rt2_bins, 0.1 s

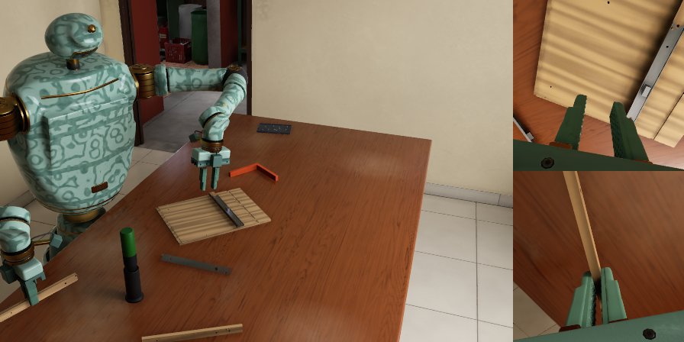R 499 -400 75, 0 4 -100, 100 3 0, 8. L 449 210 127, 0 -16 -99, 24 96 -15, 28. Base. Camera 1594 -774 937, -62 65 -45, 72 69 1

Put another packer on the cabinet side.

0 126 144 134 137 130 111 255 125 119 131 122 129 131 184 128 128 128
